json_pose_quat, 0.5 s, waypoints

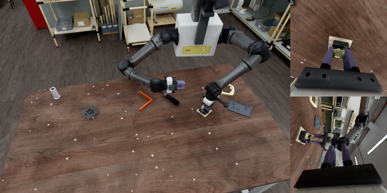R 436 -152 961, 0 100 0, -34 0 94, 20. L 517 27 829, -4 6 -100, 64 -76 -7, 31. Base. Camera 1288 -386 1824, -66 -1 -75, 1 100 -2
{"right": {"position": [0.436, -0.152, 0.961], "rotation": [0.122, -0.123, 0.696, 0.697], "gripper": 0.020}, "left": {"position": [0.517, 0.027, 0.829], "rotation": [0.036, -0.939, -0.343, 0.008], "gripper": 0.031}, "base": [0.000, 0.000, 0.000]}

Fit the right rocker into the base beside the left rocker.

{"right": {"rotation": [0.122, -0.122, 0.695, 0.697]}, "left": {"position": [0.517, 0.026, 0.812], "rotation": [0.035, -0.937, -0.348, 0.014], "gripper": 0.000}}
